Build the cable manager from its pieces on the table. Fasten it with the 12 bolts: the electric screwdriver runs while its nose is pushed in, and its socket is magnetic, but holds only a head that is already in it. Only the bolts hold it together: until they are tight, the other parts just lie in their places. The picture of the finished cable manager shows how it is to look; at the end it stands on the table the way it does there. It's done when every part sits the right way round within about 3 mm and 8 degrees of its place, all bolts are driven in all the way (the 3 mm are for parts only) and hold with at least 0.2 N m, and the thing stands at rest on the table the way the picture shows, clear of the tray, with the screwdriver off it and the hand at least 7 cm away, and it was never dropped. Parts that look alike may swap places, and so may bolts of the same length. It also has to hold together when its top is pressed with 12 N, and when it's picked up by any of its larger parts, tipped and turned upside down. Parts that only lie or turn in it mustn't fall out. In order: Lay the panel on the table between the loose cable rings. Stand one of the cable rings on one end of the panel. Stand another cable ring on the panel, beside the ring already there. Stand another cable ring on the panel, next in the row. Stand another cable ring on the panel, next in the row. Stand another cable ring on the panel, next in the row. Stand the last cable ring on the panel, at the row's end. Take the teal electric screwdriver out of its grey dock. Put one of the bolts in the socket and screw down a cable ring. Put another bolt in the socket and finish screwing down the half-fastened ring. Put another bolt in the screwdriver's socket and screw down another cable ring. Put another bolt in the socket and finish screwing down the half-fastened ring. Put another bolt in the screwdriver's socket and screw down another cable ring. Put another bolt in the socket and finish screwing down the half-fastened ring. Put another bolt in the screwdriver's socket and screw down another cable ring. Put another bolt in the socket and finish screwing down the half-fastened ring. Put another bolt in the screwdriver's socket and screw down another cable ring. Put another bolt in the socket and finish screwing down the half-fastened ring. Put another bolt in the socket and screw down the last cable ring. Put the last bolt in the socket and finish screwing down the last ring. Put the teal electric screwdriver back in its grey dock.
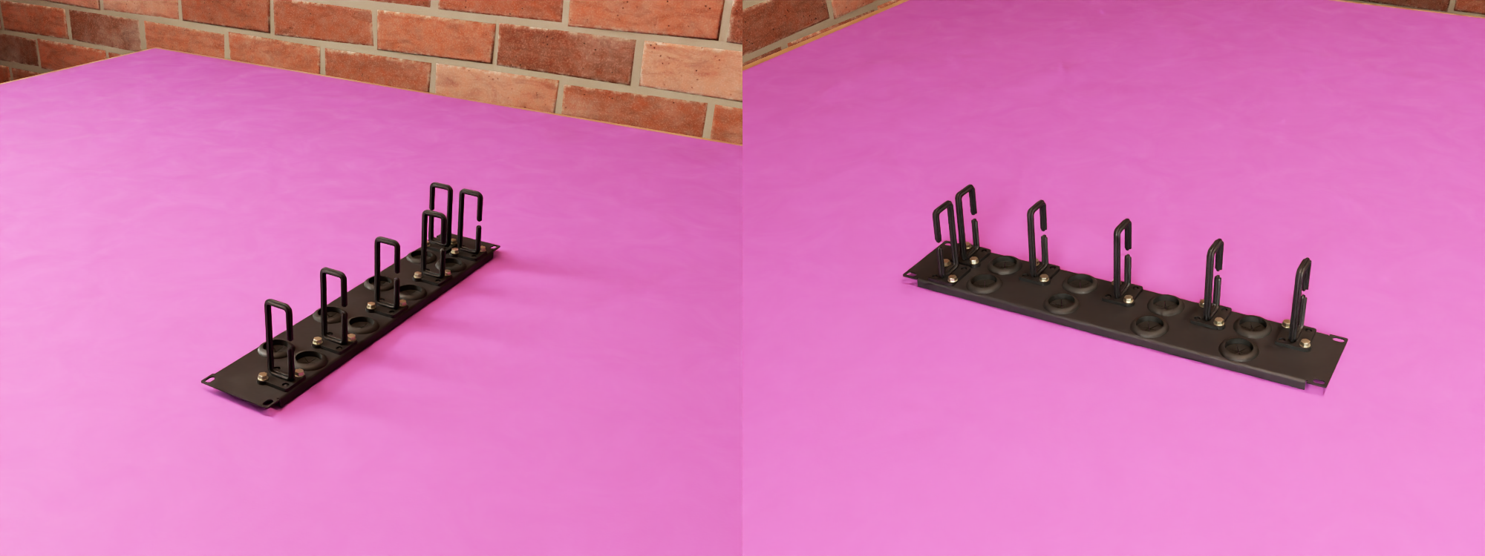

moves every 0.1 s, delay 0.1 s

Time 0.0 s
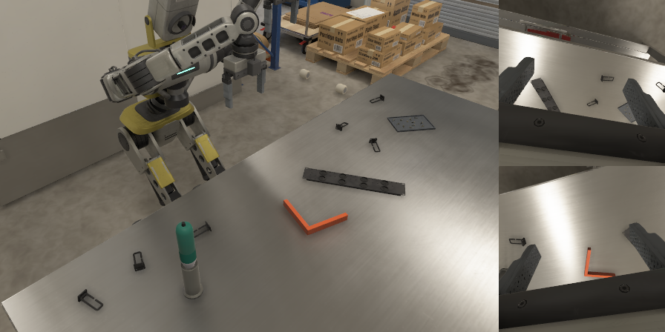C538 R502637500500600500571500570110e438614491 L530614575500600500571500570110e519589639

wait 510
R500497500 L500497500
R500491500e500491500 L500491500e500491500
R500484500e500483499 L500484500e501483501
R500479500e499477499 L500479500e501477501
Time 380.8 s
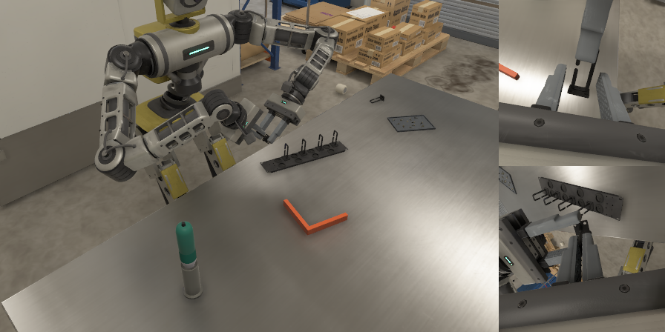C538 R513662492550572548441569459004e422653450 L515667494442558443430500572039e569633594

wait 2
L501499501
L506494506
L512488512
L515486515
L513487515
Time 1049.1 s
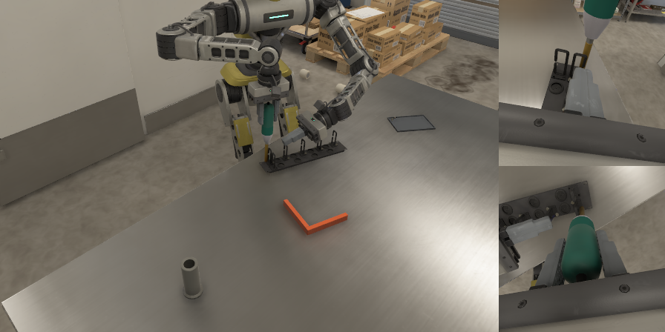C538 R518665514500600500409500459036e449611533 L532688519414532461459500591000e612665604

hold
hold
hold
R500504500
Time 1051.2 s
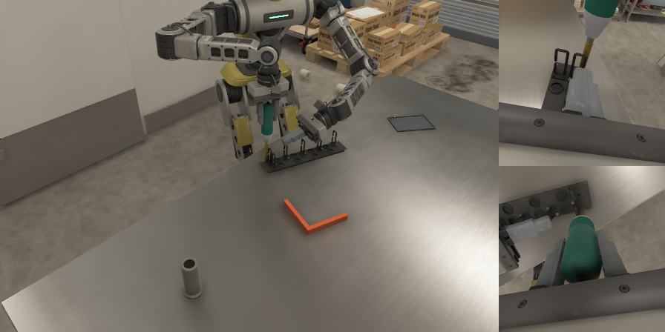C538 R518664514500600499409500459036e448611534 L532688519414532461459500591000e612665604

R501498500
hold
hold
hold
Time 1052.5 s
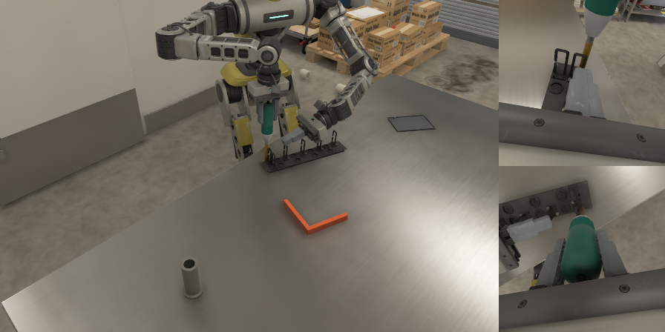C538 R518663514500600500409500459036e448611534 L532688519414532461459500591000e612665604

R499481498e500489501
R498472497 L503506500
R502466497 L503502500
R509464499 L503496500
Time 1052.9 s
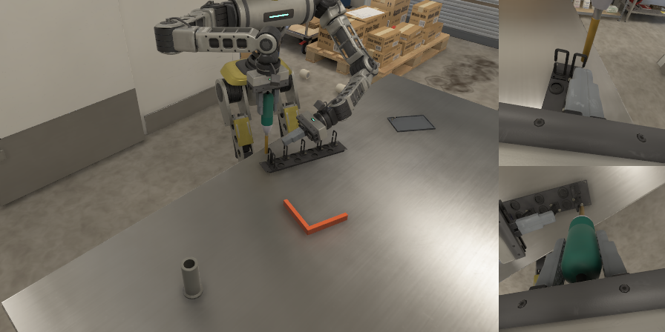C538 R518654513501600500409501459036e448606534 L532688519414533461459500591000e612664604

R522466502 L506488503503499498500
R533471505 L509480507505498498500
R540475507 L519483512511496498500
R542476508 L530488517517494497500
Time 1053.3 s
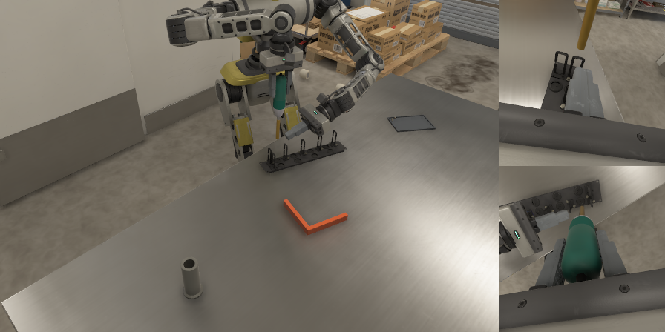C538 R529640514501600501409501459036e458600533 L535682521416537462457495590000e616660604

R542475508499500500500 L537491523520492496500
R543475508 L540493527522491496500
R544475507 L541498528523489496500
R544477505 L542502528522488495500
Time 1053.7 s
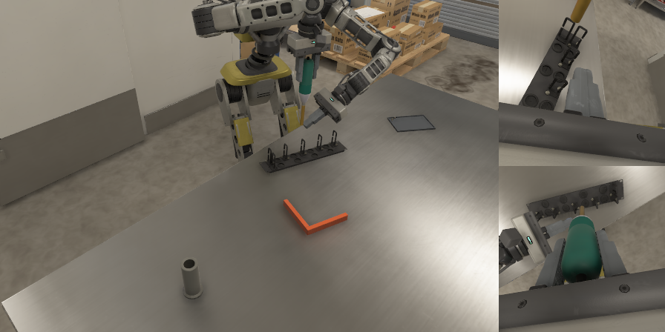C538 R547630518500600500409500459036e477594533 L551678531423553465445472578000e630649610

R536481505 L544504528522487494500
R525486505 L546504528521486494500
R512492503 L545505526520485494500
R504497501 L544506526520485494500
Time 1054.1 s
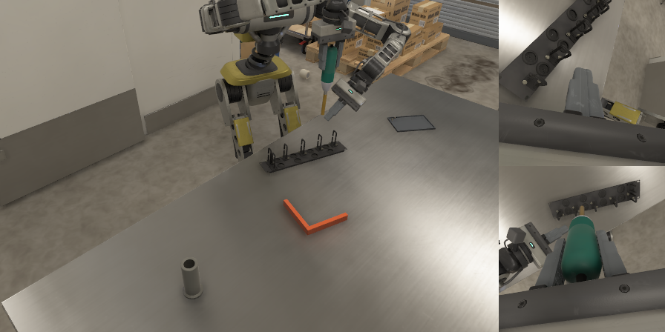C538 R561622520500600500409500459036e494589537 L571680543435570470428456553000e641639621

L543506526519484493500
L542507526518483493500
L542507527517482493500
L544508527517482492500
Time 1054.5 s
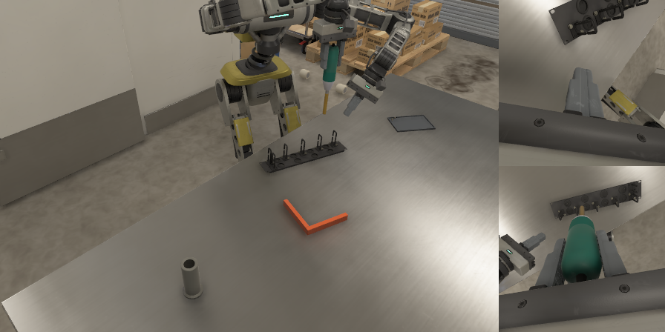C538 R562622520501600500409501459036e495589538 L590683555450583477414453519000e646632632

L545508527516481491500
L545508528515480491500
L545507528513480490500e504488522
Re500497502 L545508528512480490500
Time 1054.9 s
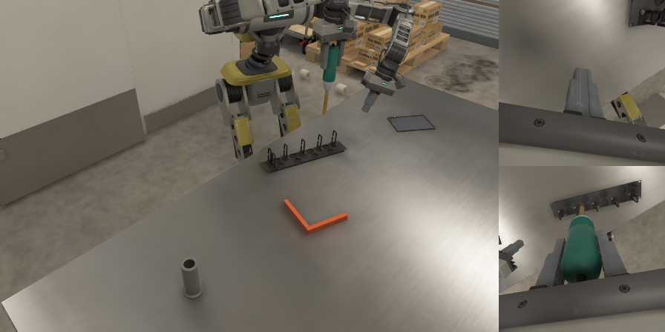C538 R562622520501600500409501459036e495589538 L610686567467593485408465482000e649627642

L545509528511479490500
L545511528510479489500
L542515528510479489500
L539516526508480489500
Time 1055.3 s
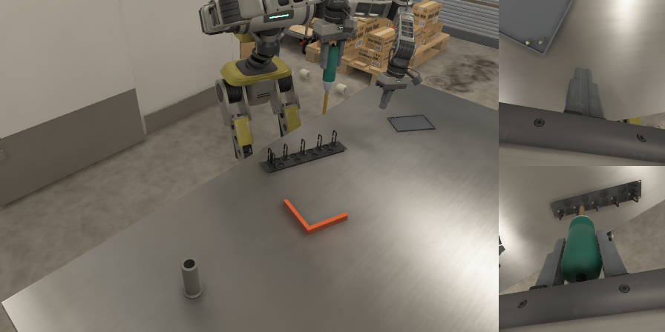C538 R562622520501600500409501459036e495588538 L629691579486599493415484450000e649623652

L531513520506484490500
L520509513504489493500
L510505506502494496500
hold
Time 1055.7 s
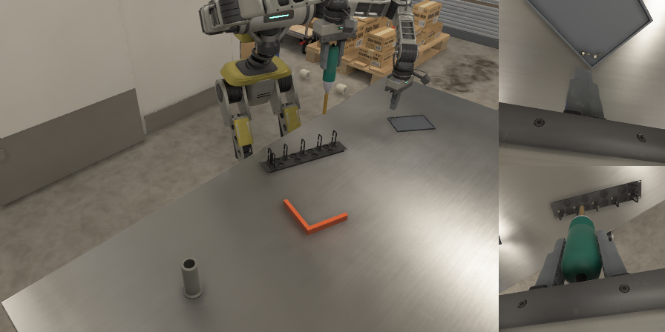C538 R562622520501600500409501459036e495588538 L641696587499600499427499431000e649623657

L500501501
hold
hold
hold
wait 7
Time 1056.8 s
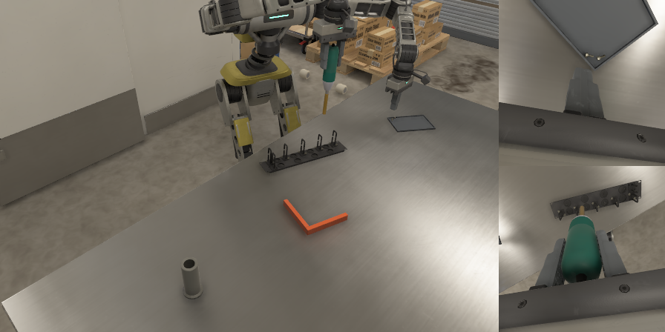C538 R562622520501600500409501459036e495588538 L641696587500600500427499431000e649623657

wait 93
L500503500
L499506500
L498511500
L498514499
L499512499
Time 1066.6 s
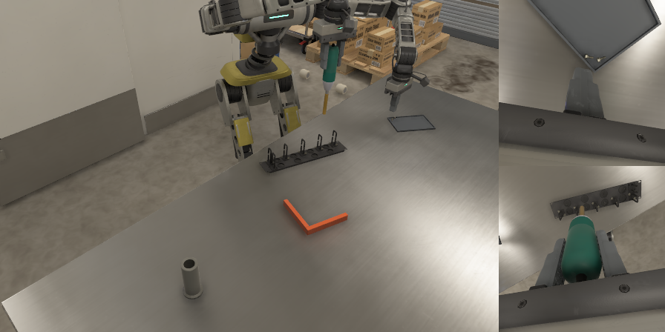C538 R562622520501600500409501459036e495588538 L641699587499600500427499431000e649624656

L500509500
L501505500
L501502499
L502501498
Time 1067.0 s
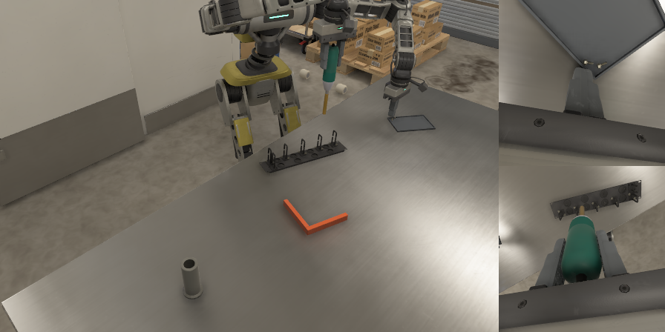C538 R562622520501600500409501459036e495588538 L641703587500600500428499431000e649625655

L503501497
L504500496
L504500495
L504500495
